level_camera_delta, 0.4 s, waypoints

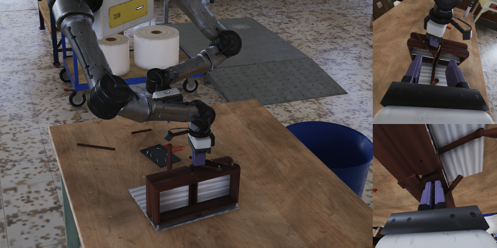R 63 994 1640, 0 100 0, -24 0 97, 6. L -14 902 1789, 45 36 -82, -88 0 -48, 54. Base. Camera 1174, 1 46 89, 100 -2 0

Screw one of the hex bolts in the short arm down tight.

R500501500500611499494 L500500500 B500500500
